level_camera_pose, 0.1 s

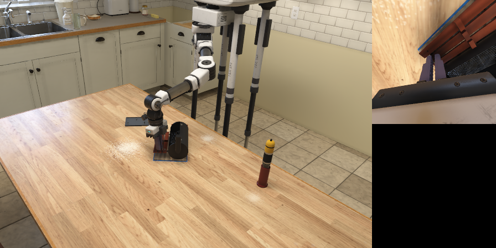R -96 831 1227, 12 99 -7, 51 0 86, 6. Base. Camera 891, 2 50 87, 100 -4 0
R476708557512599493551500586006 B500500500

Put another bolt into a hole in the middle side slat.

R476708557514599491551501586005
